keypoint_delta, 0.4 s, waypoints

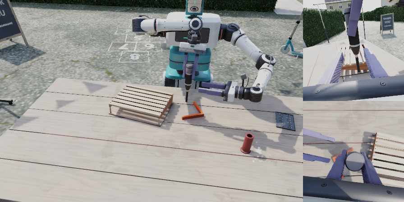R 195 608 1133, -10 94 -32, -95 0 31, 36. L 267 658 1101, -91 8 40, 40 0 92, 54. Base. Camera 875, 0 56 83, 100 0 0

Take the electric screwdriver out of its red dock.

R494469540517499516543499477 L585502498492557453529558535 B500500500
